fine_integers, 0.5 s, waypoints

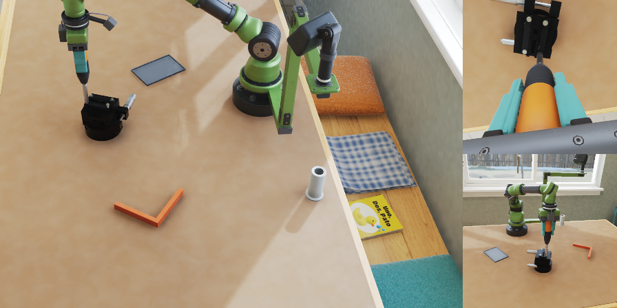R 515 99 246, 1 0 -100, 1 100 0, 36. Camera 364 1585 1354, -13 -70 -70, -99 14 4
51462,9864,24562,88,31344,-39,3574

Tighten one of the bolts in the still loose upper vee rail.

51467,9863,24047,83,31418,41,2569
